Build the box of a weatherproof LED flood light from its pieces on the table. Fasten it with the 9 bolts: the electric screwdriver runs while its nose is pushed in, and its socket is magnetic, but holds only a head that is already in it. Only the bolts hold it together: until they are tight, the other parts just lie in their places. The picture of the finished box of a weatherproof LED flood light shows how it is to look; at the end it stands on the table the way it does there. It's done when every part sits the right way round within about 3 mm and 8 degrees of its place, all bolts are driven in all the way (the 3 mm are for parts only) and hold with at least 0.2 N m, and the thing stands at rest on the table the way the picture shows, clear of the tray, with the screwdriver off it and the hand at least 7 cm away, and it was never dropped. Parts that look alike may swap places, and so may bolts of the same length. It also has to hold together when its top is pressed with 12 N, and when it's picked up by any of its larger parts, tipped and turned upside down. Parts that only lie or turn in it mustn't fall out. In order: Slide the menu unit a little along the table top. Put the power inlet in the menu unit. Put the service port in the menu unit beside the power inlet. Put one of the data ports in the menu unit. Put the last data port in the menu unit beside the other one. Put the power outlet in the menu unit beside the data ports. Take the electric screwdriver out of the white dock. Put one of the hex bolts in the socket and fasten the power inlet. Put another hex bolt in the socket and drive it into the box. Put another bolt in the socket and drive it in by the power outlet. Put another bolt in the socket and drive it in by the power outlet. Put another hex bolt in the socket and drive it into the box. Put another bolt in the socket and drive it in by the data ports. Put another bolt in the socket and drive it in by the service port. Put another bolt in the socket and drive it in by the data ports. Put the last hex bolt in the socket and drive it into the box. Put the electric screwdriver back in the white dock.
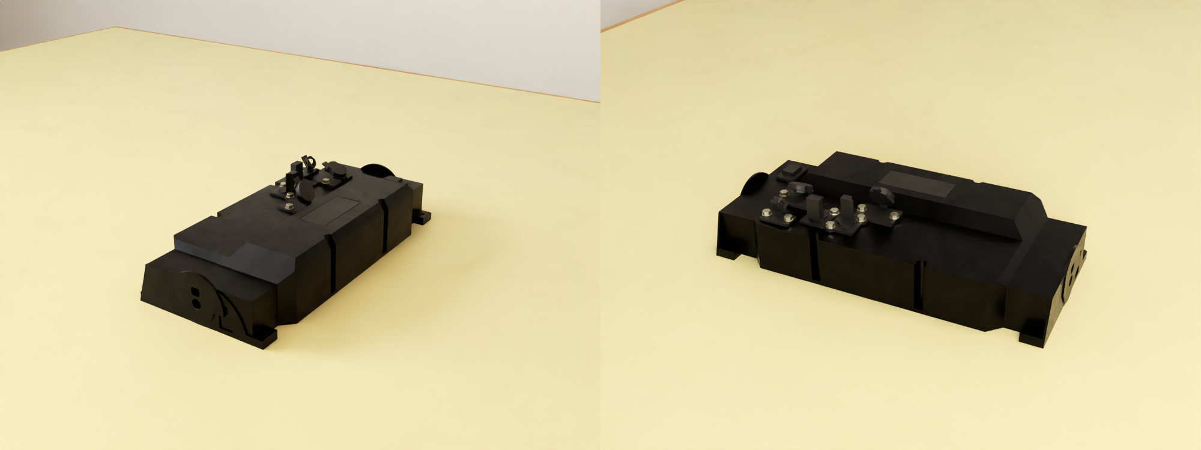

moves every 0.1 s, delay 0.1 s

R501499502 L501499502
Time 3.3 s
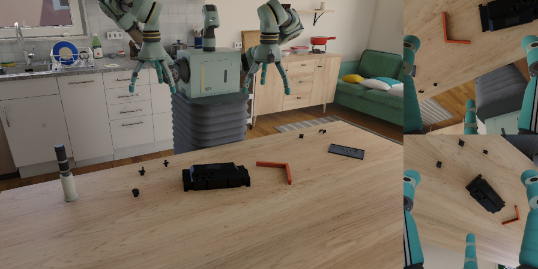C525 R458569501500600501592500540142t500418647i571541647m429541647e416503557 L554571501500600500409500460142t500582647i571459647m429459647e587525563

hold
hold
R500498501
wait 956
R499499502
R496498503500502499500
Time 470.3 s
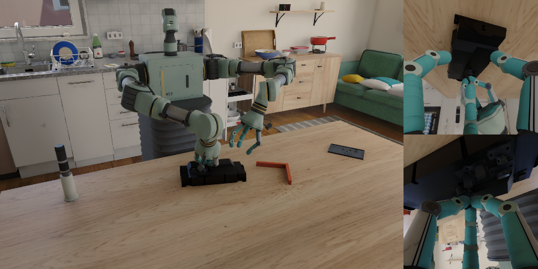C525 R504642496499584554431461561002t500490645i508504645m492505645e442577495 L537633509459589482576523439064t500540647i534480647m465480647e593570582

Rt499505497
Rt499505497
Rt499505497
Rt499505498
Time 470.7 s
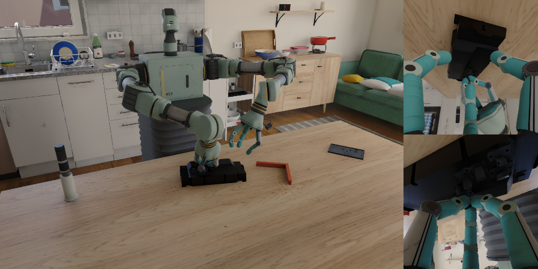C525 R503642496499584555431460560002t500490645i508504645m492505645e442577495 L537633509459589482576523439064t500540647i534480647m465480647e593570582

Rt499505498
Rt499505498
Rt499505497m505495497
Rt499505497
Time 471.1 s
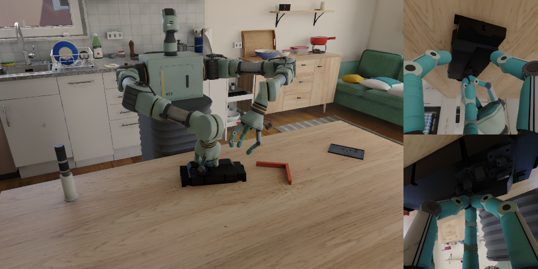C525 R504642496499584554431460560002t500490646i508504645m492505645e442577495 L537633509459589482576523439064t500540647i534480647m465480647e593570582

Rt499505497
Rt499505498
Rt499505498
Rt499505498
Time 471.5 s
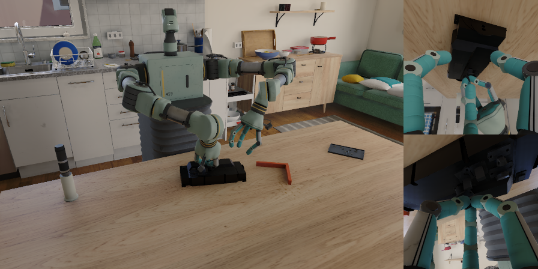C525 R504642496499584554431460560002t500490645i508504645m492505646e442577495 L537633509459589482576523439064t500540647i534480647m465480647e593570582

Rt499505497
Rt499505497
Rt499505497
Rt499505498
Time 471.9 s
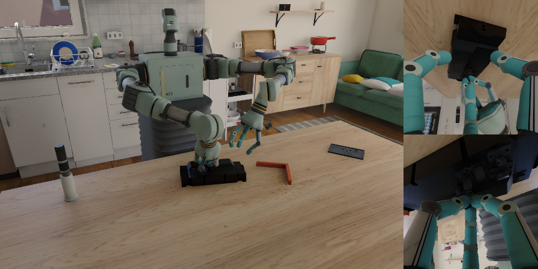C525 R504642496499584554431460560002t500490645i508504645m492505646e442577495 L537633509459589482576523439064t500540647i534480647m465480647e593570582

Rt499505498
Rt499505498
Rt499505497
Rt499505497
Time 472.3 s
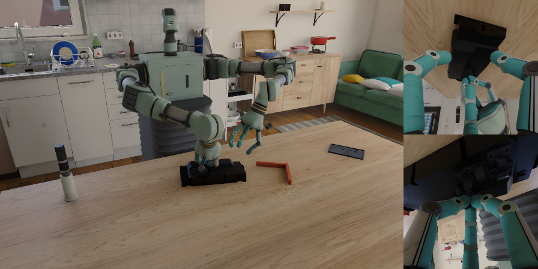C525 R504642496499584554431460560002t500490645i508504645m492505646e442577495 L537633509459589482576523439064t500540647i534480647m465480647e593570582

Rt499505497
Rt499505498i496498498
Rt499505498m506495496
Rt499505498
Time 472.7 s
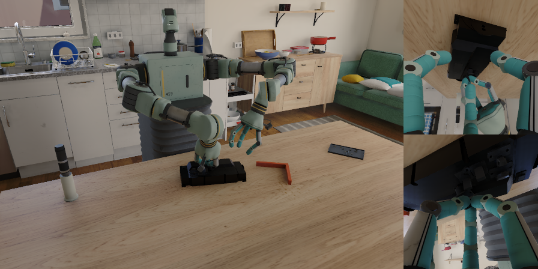C525 R504642496499584554431460560002t500490645i508504645m492505646e442577495 L537633509459589482576523439064t500540647i534480647m465480647e593570582

Rt499505497
Rt499505497
Rt499505497
Rt499505498
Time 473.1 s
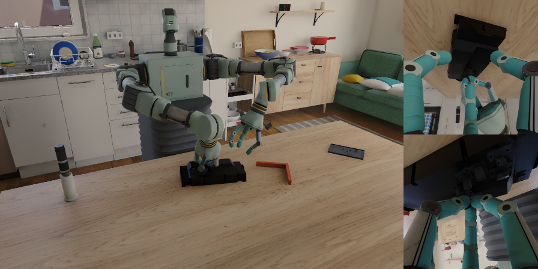C525 R504642496499584554431460560002t500490645i508504645m492505645e442577495 L537633509459589482576523439064t500540647i534480647m465480647e593570582

Rt499505498
Rt499505498
Rt499505498
hold
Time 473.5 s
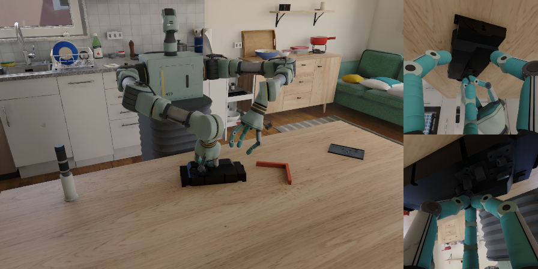C525 R504642496499584554431460560002t500490645i508504645m492505645e442577495 L537633509459589482576523439064t500540647i534480647m465480647e593570582

Rt499505497
Rt499505497
Rt499505497
Rt499505498
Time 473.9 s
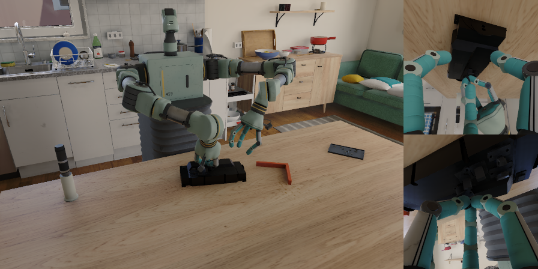C525 R504642496499584554431460560002t500490645i508504645m492505645e442577495 L537633509459589482576523439064t500540647i534480647m465480647e593570582

Rt499505498
Rt499505498
Rt499505497
Rt499505497
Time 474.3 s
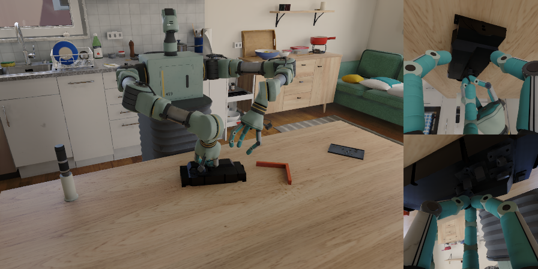C525 R504642496499584554431460560002t500490646i508504645m492505645e442577495 L537633509459589482576523439064t500540647i534480647m465480647e593570582

Rt499505497
Rt499505498
Rt499505498
Rt499505498m505495497
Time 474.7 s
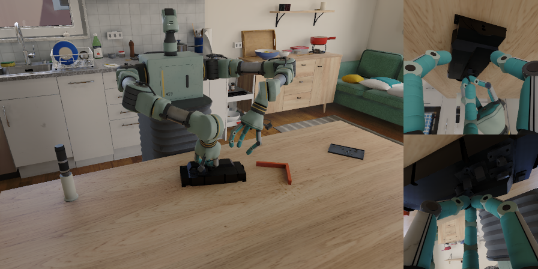C525 R504642496499584554431460560002t500490645i508504645m492505645e442577495 L537633509459589482576523439064t500540647i534480647m465480647e593570582

Rt499505497
Rt499505497
Rt499505497
Rt499505498
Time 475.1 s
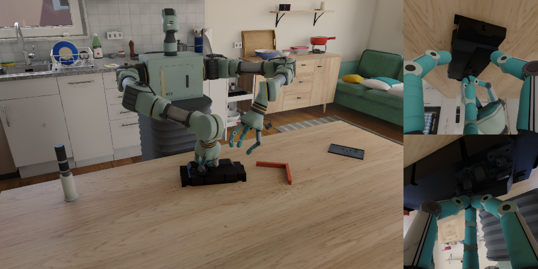C525 R504642496499584554431460560002t500490645i507504645m492505646e442577495 L537633509459589482576523439064t500540647i534480647m465480647e593570582

Rt499505498
Rt499505498
Rt499505497
Rt499505497
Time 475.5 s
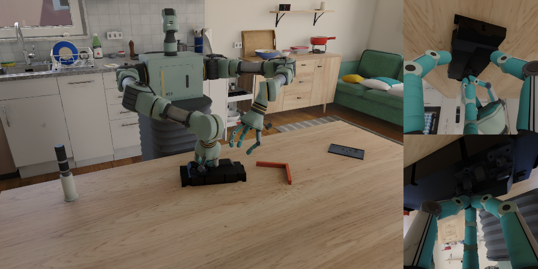C525 R504642496499584554431460560002t500490646i507504645m492505646e442577495 L537633509459589482576523439064t500540647i534480647m465480647e593570582

Rt499505497
Rt499505498
Rt499505498m506495496
Rt499505498
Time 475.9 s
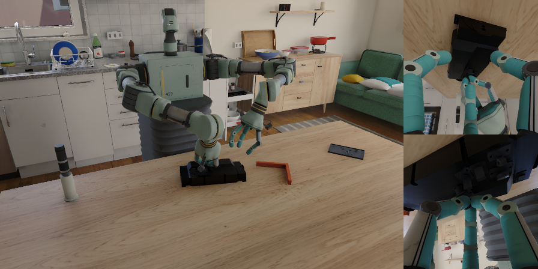C525 R504642496499584554431460560002t500490645i507504645m492505646e442577495 L537633509459589482576523439064t500540647i534480647m465480647e593570582

Rt499505497
Rt499505498
Rt499505498
Rt499505498
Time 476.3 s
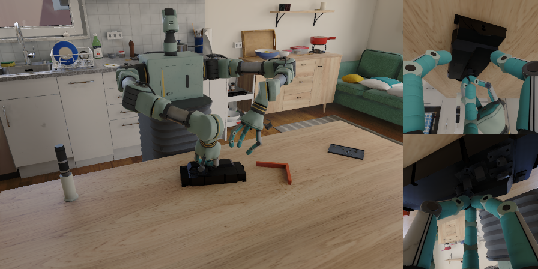C525 R504642496499584554431460560002t500490645i507504645m492505646e442577495 L537633509459589482576523439064t500540647i534480647m465480647e593570582

Rt499505497i497498498
Rt499505497
Rt499505497
Rt499505498
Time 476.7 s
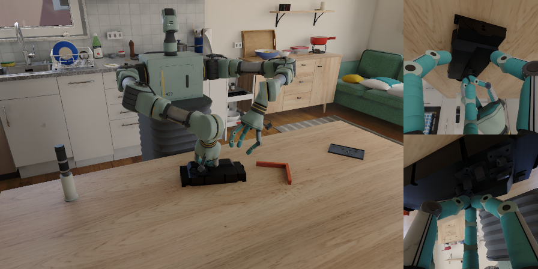C525 R504642496499584554431460560002t500490645i507504645m492505646e442577495 L537633509459589482576523439064t500540647i534480647m465480647e593570582

Rt499505498
Rt499505498
R497499501t499505497
R497500501t499505497
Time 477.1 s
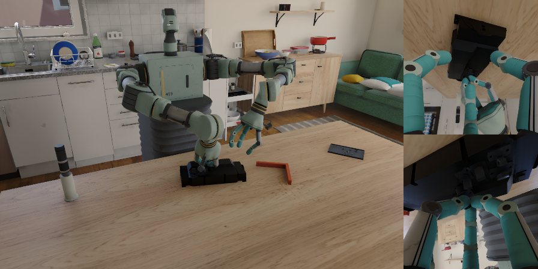C525 R504642496499584554431460560002t500490646i507504645m492505646e442577495 L537633509459589482576523439064t500540647i534480647m465480647e593570582

R497501501t499505497
Rt499505497
R497500501t499505498
R497500501t499505498
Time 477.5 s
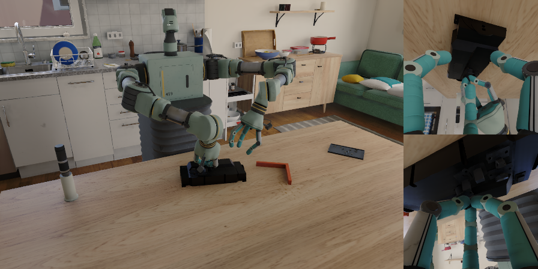C525 R503643496499584554431460560002t500490645i507504645m492505645e442577495 L537633509459589482576523439064t500540647i534480647m465480647e593570582

Rt499505498
R497500501t499505497
Rt499505497
R497500501t499505497
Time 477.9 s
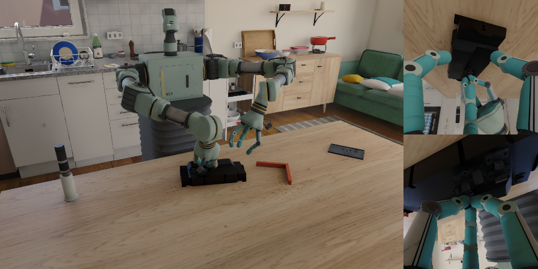C525 R503643496499584554431460560002t500490646i507504645m492505645e441577495 L537633509459589482576523439064t500540647i534480647m465480647e593570582

R497499501t499505498
R497499501t499505498
Rt499505498
R499499502500500502500t499505497
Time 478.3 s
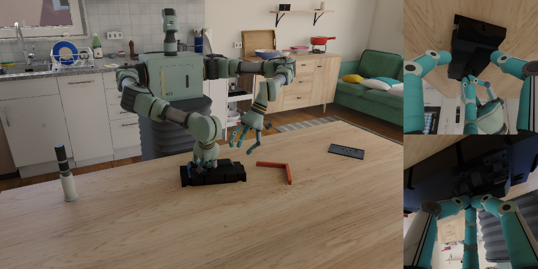C525 R502644496499584554431460560002t500490645i508504645m492505645e441578495 L537633509459589482576523439064t500540647i534480647m465480647e593570582

R502500502499499507500t499505497
R504500502498499511500t499505497
R505499502497499513500t499505498
R504498502498500512500t499505498
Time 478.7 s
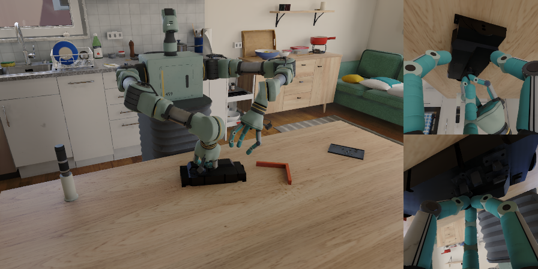C525 R503644496493584554433456560002t500490645i508504645m492505645e446577497 L537633509459589482576523439064t500540647i534480647m465480647e593570582

R504499502498500511500t499505498
R503500502499500508500t499505497 L498499500
R501502503499500505500t499505497
R499502503t499505497
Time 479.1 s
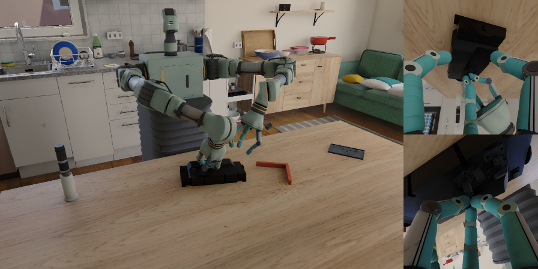C525 R504644496482584552439449561002t500490645i508504645m492505645e456577501 L537633509459589482576523439064t500540647i534480647m465480647e593570582

R498502502t499505498
R498502501t499505498
R498502501t499505498
R498502502t499505497
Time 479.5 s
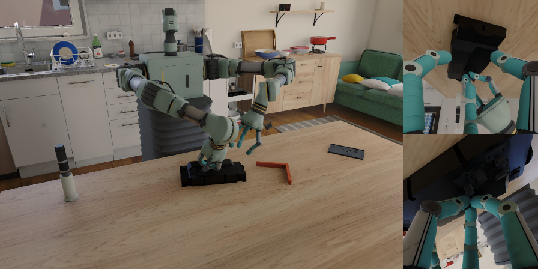C525 R504645496480583552441448561002t500490645i507504645m492505645e457578502 L537633509459589482576523439064t500540647i534480647m465480647e593570582

R498502502t499505497
R498502502t499505497
R498502501t499505498
R499502501t499505498
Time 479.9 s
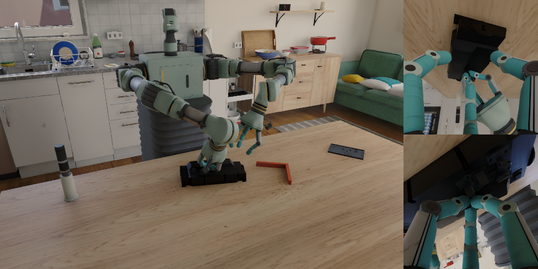C525 R505646496480583552440448561002t500490645i507504645m492505645e458578502 L537633509459589482576523439064t500540647i534480647m465480647e593571582

Rt499505498
Rt499504498m504494497
Rt499504498
R498500502t499504498
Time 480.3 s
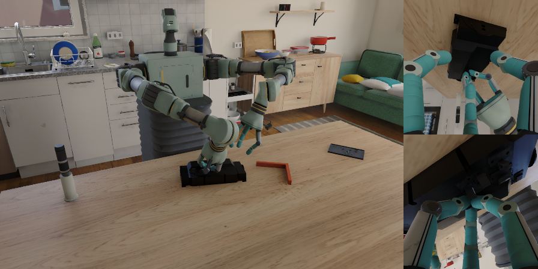C525 R505647496480583552441448561002t500491645i508505645m492505646e458579502 L537633509459589482576523439064t500540647i534480647m465480647e593571582

Rt499504498
Rt499504498
Rt499504498
Rt499504498
Rt499504498
Rt499504498
Rt499504498
Rt499504498
Rt499504498
Rt499504498i496498498
Rt499504498
Rt499504498
Rt499504498
Rt499504498
Rt499504498
Rt499504498
Rt499504498
Rt499504498
Rt499504498
Rt499504498
Rt499504498
Rt499504498
Rt499504498
Rt499504498
Rt499504498
Rt499504498
Rt499504498
Rt499504498
Rt499504498
Rt499504498
Rt499504498
Rt499503498
R498499501t500502499i498499499m502497498
Rt500499500i501500500m499500500
R498498500t500498500i502501500m499501500
Rt500497500i503502500m498501500
R499497501t500497500m498501500
R498497501
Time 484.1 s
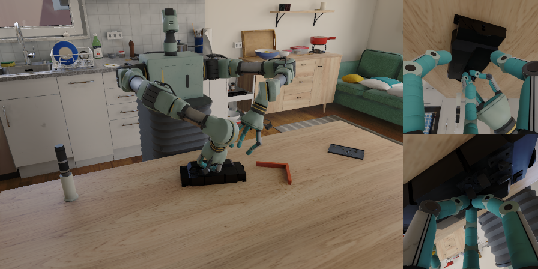C525 R505647496480583552440448561006t500489645i509506645m491507646e458579502 L537633509459589482576523439064t500540647i534480647m465480647e593571582

R499496500
R499494500t500499500i502500500m498500500
R500490498t500498501i502501501
R500485497t500497501i503501501m497501500
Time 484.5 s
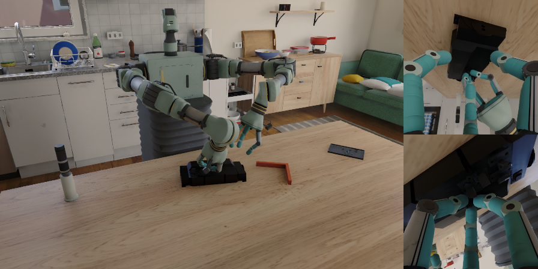C525 R505646495480583552441448561010t500487645i511507645m489507646e459579503 L537633509459589482576523439064t500540647i534480647m465480647e593571582

R500479496t500489501i510505501m491505501
R500472497t500489501i510505501m490505501
R499471498
R499475501t500496500
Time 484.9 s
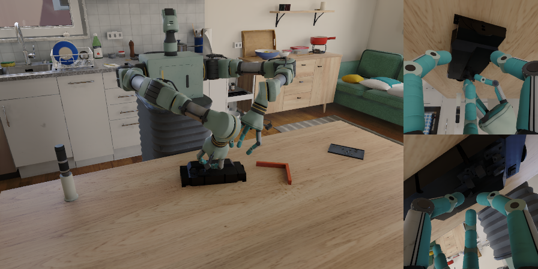C525 R506640493481583552440448561026t500478646i518510646m482511647e461576504 L537633509459589482576523439064t500540647i534480647m465480647e593570582

R498483502i502501500m498501500
hold
hold
hold
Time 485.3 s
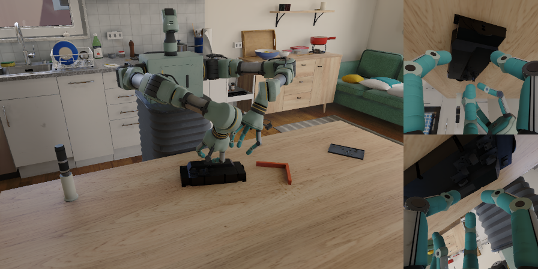C525 R506633493481583552440448561035t500474646i522513647m478513647e461572504 L537633509459589482576523439064t500540647i534480647m465480647e593570582

hold
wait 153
R495496502
R492491501499500500500
R482484499498501500500
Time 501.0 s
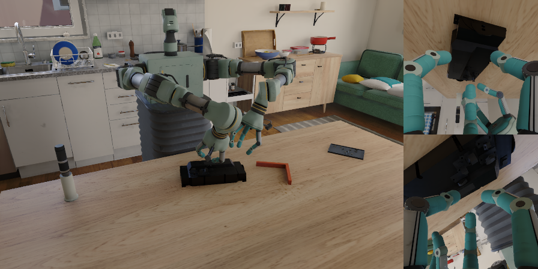C525 R506633493480583552440448561035t500474646i522513647m478513647e461572504 L537633509459589482576523439064t500540647i534480647m465480647e593571582

R470479496496503500500
R456476493494504500500
R446476490492505500500
R441477489492505500500
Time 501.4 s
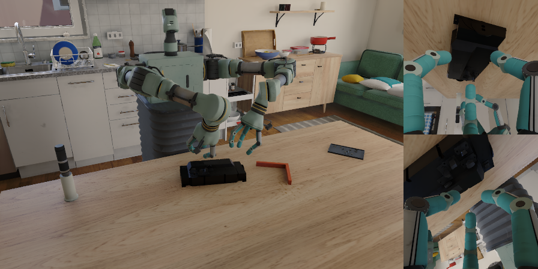C525 R496626491482586548443451566035t500474646i522513647m478513647e449564499 L537633509459589482576523439064t500540647i534480647m465480647e593570582

R440480487492506500500
R440481487492506500500
R440481487492506500500
R441479488492506500500
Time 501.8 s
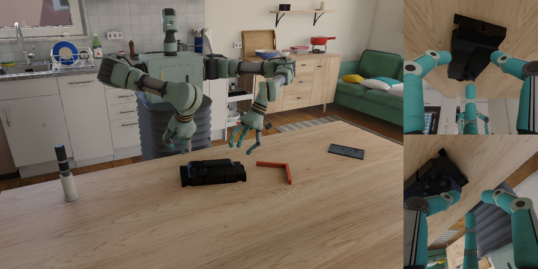C525 R476620486485590540447459574036t500474646i522513647m478513647e425555495 L537633509459589482576523439064t500540647i534480647m465480647e593571582

R442477489492506500500
R442477489491505499500
R442478488492505499500
R441479488492506499500
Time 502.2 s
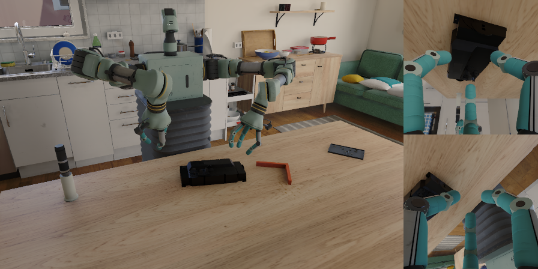C525 R456613481488594531452467582036t500474646i522513647m478513647e404548497 L537633509459589482576523439064t500540647i534480647m465480647e593571582

R441480487492506500500
R441479488492506499500
R440479488492506499500
R440479488492506499500
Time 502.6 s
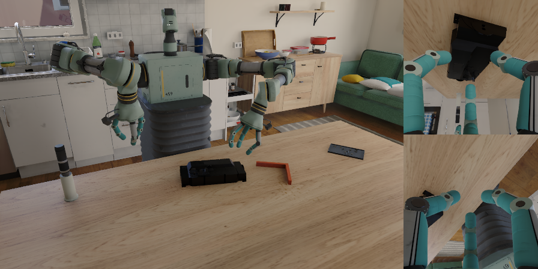C525 R436606476492597523458476588036t500474646i522513647m478513647e385545503 L536633509459589482576523439064t500540647i534480647m465480647e593571582

R440481489492506499500t500499500
R441483489492506499500t500497500i503502500m497502500
R440485489492507499500e461508522
R439485489492506499500
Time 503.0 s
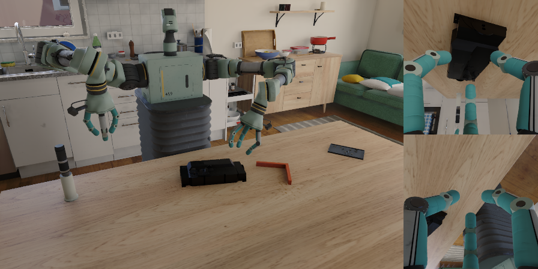C525 R415600472495599514465485592038t500473646i523513647m476513647e368544511 L536633509459589482576523439064t500540647i534480647m465480647e592571582

R439484489492506499500e465515520
R440483489493506498500
R443483488493506498500
R452486490494505498500
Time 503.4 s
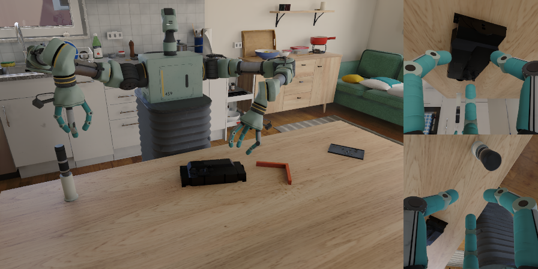C525 R394595467499600505471494596042t500471646i525515647m475515647e355548519 L536633509459589482576523439064t500540647i534480647m465480647e592570582

R465489492495504499500e490508508
R480493495
R491496498
hold
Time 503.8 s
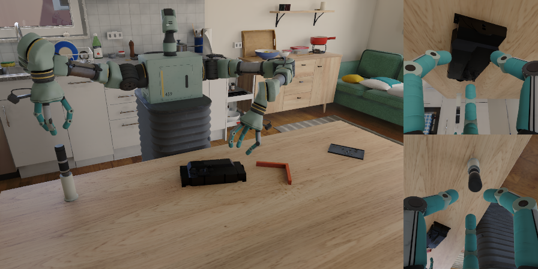C525 R382592464501600500476500597042t500471646i525515647m475515647e349551524 L536633509459589482576523439064t500540647i534480647m465480647e592571582

hold
R500498502
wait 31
Rt500499500
R501501502t500498500i501501500m499501500
R501505503
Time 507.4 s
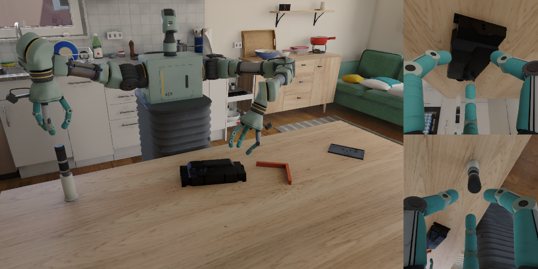C525 R382592464500600500476500597042t500471646i525515647m475515647e349551524 L536633509459589482576523439064t500540647i534480647m465480647e592571582

R500513504
R500521506500501500500i501500500
R500528506
R500533507
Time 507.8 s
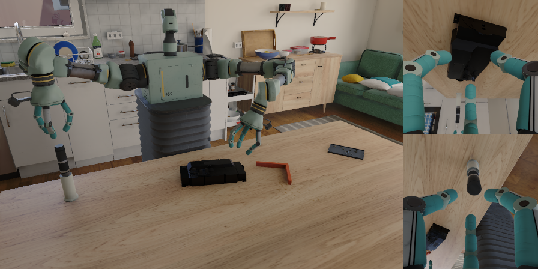C525 R382596464500600500476500597045t500469646i526515647m474515647e348554524 L536633509459589482576523439064t500540647i534480647m465480647e592571582

R500537505
R500540504
R500542503
R500541503
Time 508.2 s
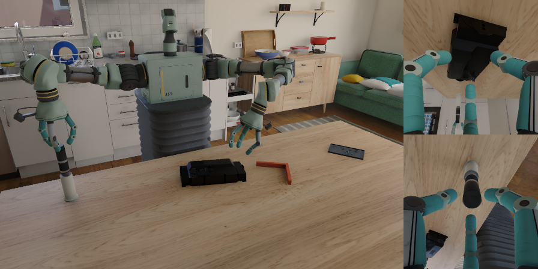C525 R382609466500600500476500597045t500469646i527515647m474515647e345561525 L536633509459589482576523439064t500540647i534480647m465480647e592571582

R501539503
R501537502
R501531501
R500524501
